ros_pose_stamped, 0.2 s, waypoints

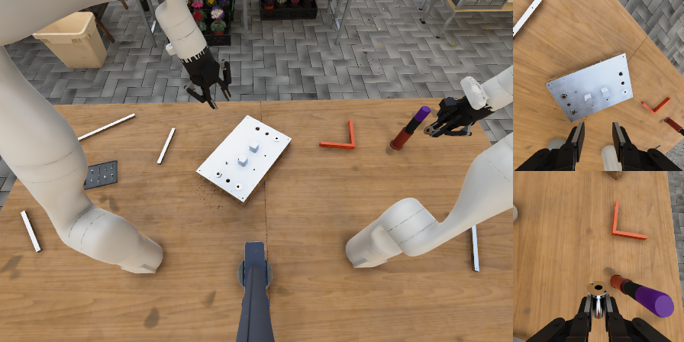R 377 -565 205, 9 26 -96, 100 1 9, 15. L 434 92 294, -10 -31 -95, 57 -80 20, 39. Camera -94 -2 808, 49 -1 -87, -2 -100 0
right_pose: {position: {x: 0.3772, y: -0.5654, z: 0.2046}, orientation: {x: -0.694, y: -0.706, z: -0.125, w: 0.062}}
right_gripper: {position: 0.0147}
left_pose: {position: {x: 0.4336, y: 0.0917, z: 0.2936}, orientation: {x: 0.944, y: 0.288, z: -0.095, w: 0.133}}
left_gripper: {position: 0.0386}

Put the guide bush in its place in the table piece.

right_pose: {position: {x: 0.3705, y: -0.5330, z: 0.2230}, orientation: {x: -0.698, y: -0.698, z: -0.143, w: 0.074}}
right_gripper: {position: 0.0000}
left_pose: {position: {x: 0.4363, y: 0.0674, z: 0.2969}, orientation: {x: 0.906, y: 0.382, z: -0.121, w: 0.138}}
